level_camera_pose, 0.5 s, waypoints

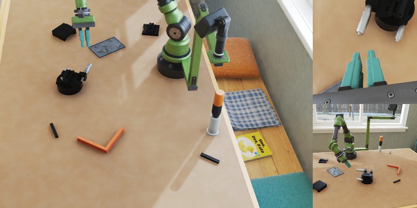R -258 1236 1614, 10 84 -54, -96 -5 -27, 13. Camera 1354, 3 70 71, 100 -4 0
R435809653510584446404495473013

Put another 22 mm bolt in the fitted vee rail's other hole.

R456820680503600491409499458013
